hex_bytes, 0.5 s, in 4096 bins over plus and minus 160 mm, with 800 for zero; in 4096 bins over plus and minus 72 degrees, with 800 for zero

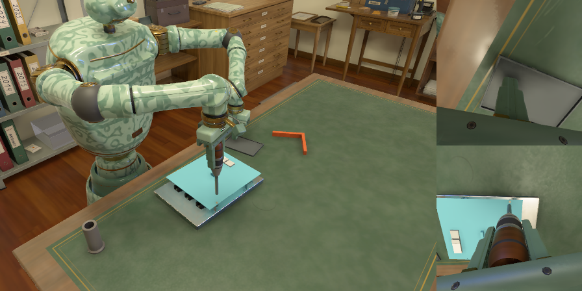R -10 565 751, 1 100 0, -51 0 -86, 38. L 63 753 1163, 0 100 0, 92 0 -38, 0. Base. Camera 775, 0 57 82, 100 1 0

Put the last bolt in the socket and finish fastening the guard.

800800800800800800BF97CB7FF800800800800FFF800800800
